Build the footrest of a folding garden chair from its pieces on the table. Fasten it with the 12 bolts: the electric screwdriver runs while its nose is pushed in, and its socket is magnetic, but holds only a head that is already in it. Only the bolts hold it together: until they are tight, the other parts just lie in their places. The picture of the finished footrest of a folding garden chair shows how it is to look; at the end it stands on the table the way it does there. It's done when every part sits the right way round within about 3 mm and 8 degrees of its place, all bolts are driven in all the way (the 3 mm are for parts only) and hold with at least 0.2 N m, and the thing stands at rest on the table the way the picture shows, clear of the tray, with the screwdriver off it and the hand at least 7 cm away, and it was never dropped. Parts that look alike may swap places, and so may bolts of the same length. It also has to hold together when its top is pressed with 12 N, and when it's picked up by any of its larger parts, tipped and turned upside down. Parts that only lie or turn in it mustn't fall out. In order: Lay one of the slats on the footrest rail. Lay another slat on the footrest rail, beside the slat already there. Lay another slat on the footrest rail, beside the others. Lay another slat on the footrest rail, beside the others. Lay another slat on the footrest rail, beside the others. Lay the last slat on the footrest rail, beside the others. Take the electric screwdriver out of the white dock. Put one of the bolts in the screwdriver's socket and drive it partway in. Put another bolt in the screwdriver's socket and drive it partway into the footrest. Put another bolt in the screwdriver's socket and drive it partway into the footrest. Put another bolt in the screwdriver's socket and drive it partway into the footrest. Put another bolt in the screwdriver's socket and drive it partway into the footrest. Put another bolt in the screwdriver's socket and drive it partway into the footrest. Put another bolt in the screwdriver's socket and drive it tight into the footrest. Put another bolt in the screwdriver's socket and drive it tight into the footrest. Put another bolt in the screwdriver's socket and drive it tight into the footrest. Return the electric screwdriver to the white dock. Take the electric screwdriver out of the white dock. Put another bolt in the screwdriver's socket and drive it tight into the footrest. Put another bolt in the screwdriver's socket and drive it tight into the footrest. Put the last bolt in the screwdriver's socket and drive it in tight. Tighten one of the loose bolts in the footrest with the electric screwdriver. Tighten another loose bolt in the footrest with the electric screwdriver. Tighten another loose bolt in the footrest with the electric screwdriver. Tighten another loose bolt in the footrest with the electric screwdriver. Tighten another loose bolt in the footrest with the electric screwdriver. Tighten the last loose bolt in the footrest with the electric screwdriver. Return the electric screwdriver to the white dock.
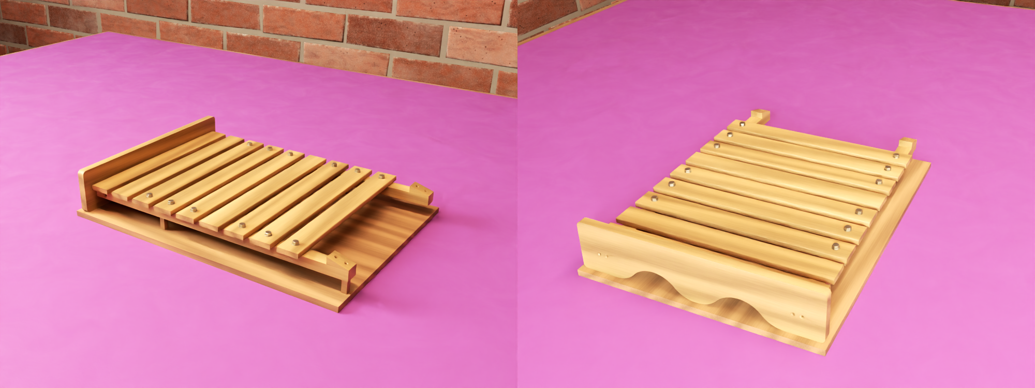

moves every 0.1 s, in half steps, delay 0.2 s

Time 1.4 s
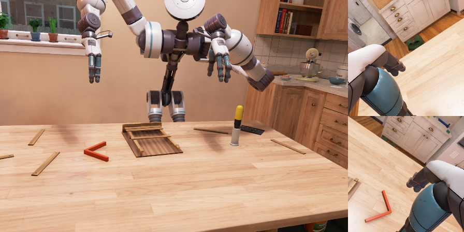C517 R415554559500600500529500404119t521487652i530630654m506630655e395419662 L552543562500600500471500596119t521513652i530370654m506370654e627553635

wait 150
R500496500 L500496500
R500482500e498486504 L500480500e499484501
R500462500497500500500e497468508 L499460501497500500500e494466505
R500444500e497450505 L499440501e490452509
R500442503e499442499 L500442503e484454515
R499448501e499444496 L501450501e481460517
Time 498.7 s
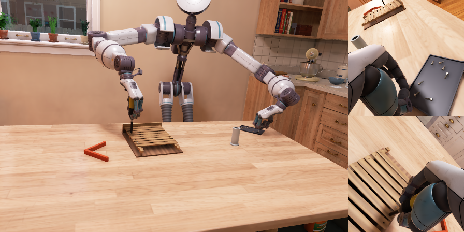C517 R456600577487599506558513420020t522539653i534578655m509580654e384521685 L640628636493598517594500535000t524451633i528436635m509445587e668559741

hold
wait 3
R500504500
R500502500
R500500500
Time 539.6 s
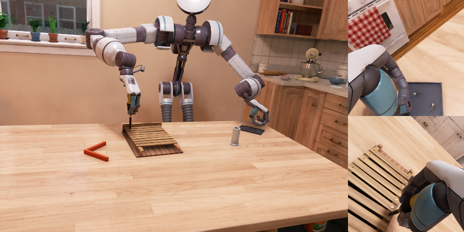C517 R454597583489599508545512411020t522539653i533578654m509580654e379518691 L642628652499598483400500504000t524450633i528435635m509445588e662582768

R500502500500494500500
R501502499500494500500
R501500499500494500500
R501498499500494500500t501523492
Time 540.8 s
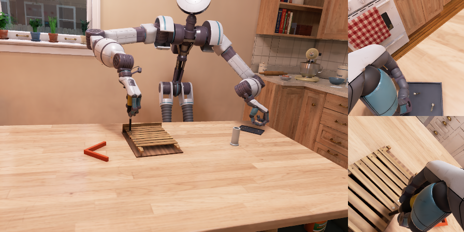C517 R453599583488599507556513418020t522539653i533578654m509580654e380519691 L642628652499598483400500504000t524450633i528435635m509445588e662582768

L500500500
hold
R500498500
Ri499492498
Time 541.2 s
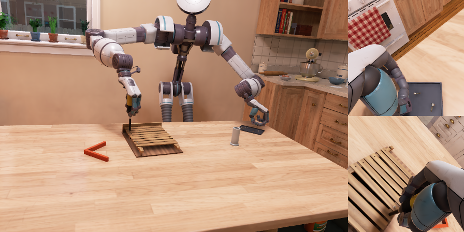C517 R453599583488599507559513420020t522539653i533578654m509580654e379519691 L642628652499598483400500504000t524450633i528435635m509445588e662582768

hold
hold
Ri498491497
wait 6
R503498500
hold
R503500500
R501502499
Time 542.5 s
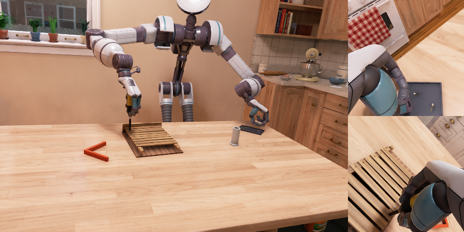C517 R453599583488599507559513420020t522539653i533578654m509580654e380519691 L642628652499598483400500504000t524450633i528435635m509445588e662582768

hold
R501500501
R500500503
R498500504
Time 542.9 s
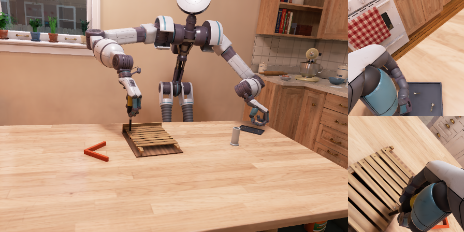C517 R454600583488599507559513420020t522539653i533578654m509580654e380519691 L642628652499598483400500504000t524450633i528435635m509445588e662582768

R497500505
hold
R500500500
R502500496
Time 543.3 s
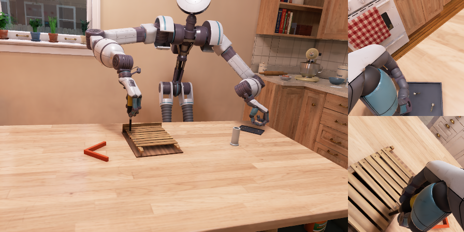C517 R454600584488599507559513420020t522539653i533578654m509580654e379519691 L642628652499598483400500504000t524450633i528435635m509445588e662582768

R502500493
hold
R502500496
R503500497i499492498
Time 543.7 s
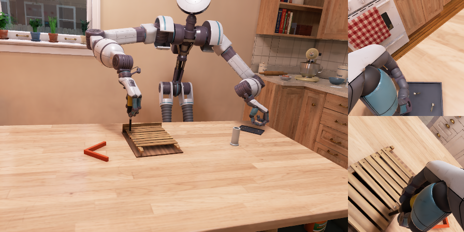C517 R454600583488599507558513420020t522539653i533577654m509580654e380519691 L642628652499598483400500504000t524450633i528435635m509445588e662582768

R503500497
hold
hold
hold
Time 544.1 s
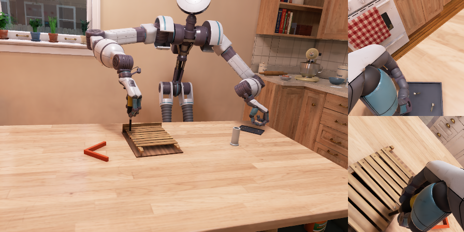C517 R454600583487599507558513420019t522539653i534577655m509580654e380519690 L642628652499598483400500504000t524450633i528435635m509445588e662582768

hold
hold
hold
hold
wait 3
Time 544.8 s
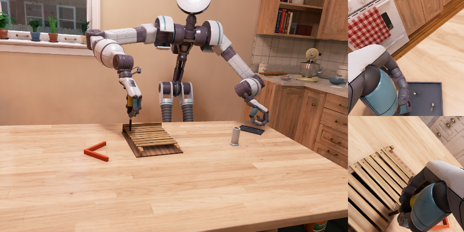C517 R454600583487599507558513420019t522539653i534577655m509580654e380519690 L642628652499598483400500504000t524450633i528435635m509445588e662582768

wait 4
R500500500
R500500503
R498500504
R497500505
R498500507499500499500
R498500507
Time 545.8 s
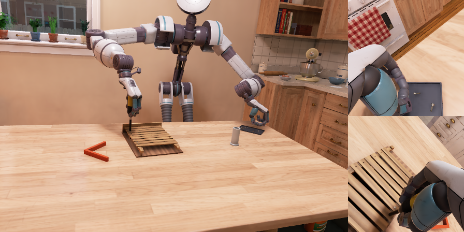C517 R454600583487599507559513420019t522539653i534577655m509580654e380519691 L642628652499598483400500504000t524450633i528435635m509445588e662582768

R498500507
hold
Ri498491497
hold
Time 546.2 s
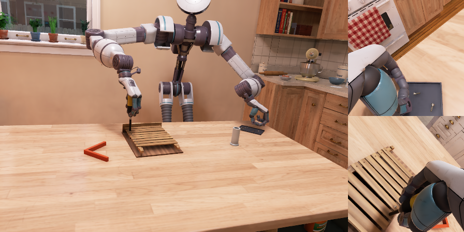C517 R453600584488599505559512420019t522539653i534578655m509580654e379519692 L642628652499598483400500504000t524450633i528435635m509445588e662582768

hold
hold
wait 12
R501500499
R502500496
